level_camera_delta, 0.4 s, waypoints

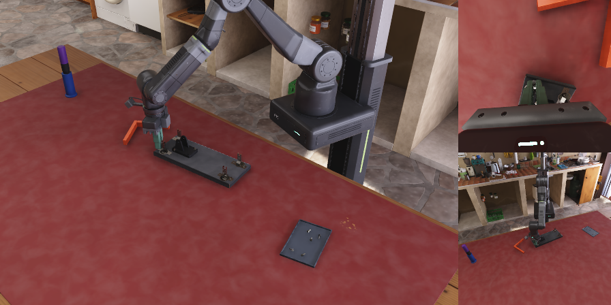R -236 933 1341, 3 100 -1, 24 0 97, 6. Base. Camera 971, 0 59 81, 100 0 0

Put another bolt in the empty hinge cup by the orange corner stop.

R498503500496500482494 B500500500
